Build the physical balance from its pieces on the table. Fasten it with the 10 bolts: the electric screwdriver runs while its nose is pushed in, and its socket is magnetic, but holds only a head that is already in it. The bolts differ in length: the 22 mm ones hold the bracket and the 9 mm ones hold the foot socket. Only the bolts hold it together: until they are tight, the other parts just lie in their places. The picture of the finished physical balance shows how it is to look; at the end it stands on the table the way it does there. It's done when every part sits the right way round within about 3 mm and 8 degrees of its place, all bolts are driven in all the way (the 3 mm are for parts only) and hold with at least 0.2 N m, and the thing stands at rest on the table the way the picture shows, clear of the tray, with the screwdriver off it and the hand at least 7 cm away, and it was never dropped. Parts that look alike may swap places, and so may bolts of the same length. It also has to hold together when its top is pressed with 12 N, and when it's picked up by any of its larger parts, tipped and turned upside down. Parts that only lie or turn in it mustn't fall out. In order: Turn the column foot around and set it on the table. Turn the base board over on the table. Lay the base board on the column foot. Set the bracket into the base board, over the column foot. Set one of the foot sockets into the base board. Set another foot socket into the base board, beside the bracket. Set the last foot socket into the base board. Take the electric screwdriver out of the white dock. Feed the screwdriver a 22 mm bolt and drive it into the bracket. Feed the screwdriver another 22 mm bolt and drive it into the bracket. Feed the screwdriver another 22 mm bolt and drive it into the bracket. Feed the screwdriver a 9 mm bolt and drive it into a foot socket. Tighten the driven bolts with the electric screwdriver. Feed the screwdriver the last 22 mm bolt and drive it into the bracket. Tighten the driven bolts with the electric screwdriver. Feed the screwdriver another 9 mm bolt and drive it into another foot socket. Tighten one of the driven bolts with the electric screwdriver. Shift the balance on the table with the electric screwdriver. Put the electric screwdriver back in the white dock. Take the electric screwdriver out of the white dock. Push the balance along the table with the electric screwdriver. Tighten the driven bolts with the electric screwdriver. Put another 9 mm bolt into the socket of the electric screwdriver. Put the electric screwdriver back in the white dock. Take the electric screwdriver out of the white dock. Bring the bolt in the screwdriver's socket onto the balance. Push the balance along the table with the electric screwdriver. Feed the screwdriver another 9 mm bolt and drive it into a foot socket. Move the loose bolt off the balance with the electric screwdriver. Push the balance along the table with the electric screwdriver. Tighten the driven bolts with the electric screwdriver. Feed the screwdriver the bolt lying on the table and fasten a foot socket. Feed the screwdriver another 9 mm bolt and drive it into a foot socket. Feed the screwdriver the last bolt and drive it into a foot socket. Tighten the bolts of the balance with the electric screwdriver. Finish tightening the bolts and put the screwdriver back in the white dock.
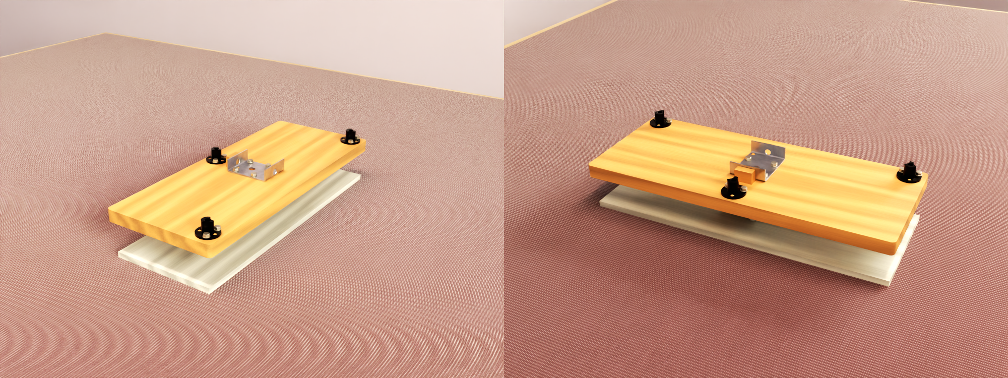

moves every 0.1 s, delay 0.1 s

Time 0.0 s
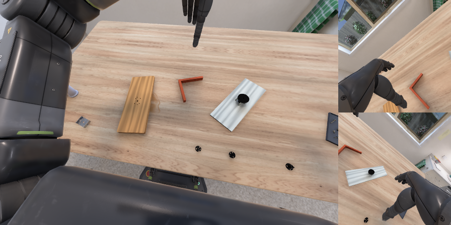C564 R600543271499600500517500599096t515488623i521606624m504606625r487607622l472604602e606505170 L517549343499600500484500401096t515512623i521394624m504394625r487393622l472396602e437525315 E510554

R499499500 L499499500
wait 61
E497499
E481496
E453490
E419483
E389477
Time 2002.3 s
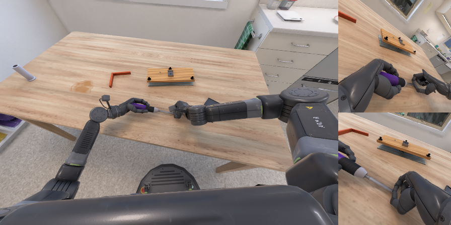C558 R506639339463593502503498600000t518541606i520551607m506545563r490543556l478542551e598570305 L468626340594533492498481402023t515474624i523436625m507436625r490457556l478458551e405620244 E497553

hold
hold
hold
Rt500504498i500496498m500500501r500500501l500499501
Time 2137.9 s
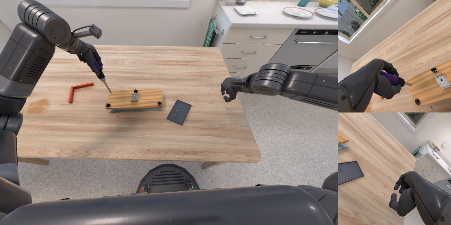C558 R564601334499600500493500600002t518534607i518560608m507543574r490540566l479539560e630541263 L419580354498600492519492402022t516473624i524436625m506434624r490457556l478458550e383565277 E497553

hold
hold
hold
hold
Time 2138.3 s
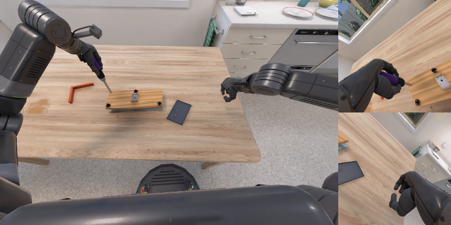C558 R564601334499600500493500600002t518534607i518560608m507543574r490540566l479539560e630541264 L419580354498600492519493402022t516473624i524436625m506434624r490457556l478458550e383565277 E497553

hold
hold
Lt501479493i498509497
hold
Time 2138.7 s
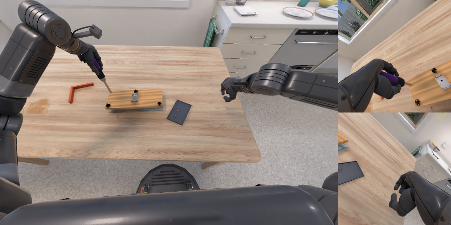C558 R564601334499600500493500600002t518534607i518560608m507543574r490540566l479539560e630541264 L419580354498600492519493402022t516473624i524436625m506434624r490457556l478458550e383565277 E497553

hold
hold
hold
hold
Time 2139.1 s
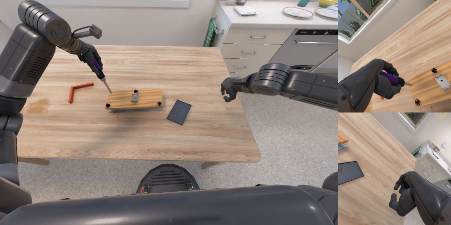C558 R564601334499600500493500600002t518534607i518560608m507543574r490540566l479539560e630541264 L419580354498600492519493402022t516473624i524436625m506434624r490457556l478458550e383565277 E497553

hold
hold
hold
hold
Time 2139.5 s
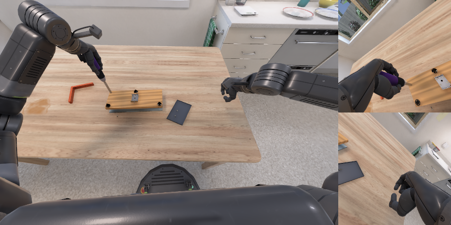C558 R564601334499600500493500600002t518534607i518560608m507543574r490540566l479539560e630541264 L419580354498600492519493402022t516473624i524436625m506434624r490457556l478458550e383565277 E497553

hold
hold
hold
hold
